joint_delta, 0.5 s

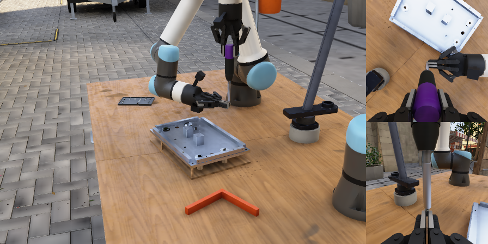R joints 0 18 128 65 45 6, 255 -117 875, -70 70 -11, 71 71 0, 1. L joints 58 6 89 95 90 103, 235 -104 1069, 0 0 -100, 71 -71 0, 31. Camera 708 1235 1393, -21 -90 -38, -97 24 -4

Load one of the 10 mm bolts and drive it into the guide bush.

R500500500500500500499 L500501509510501490469
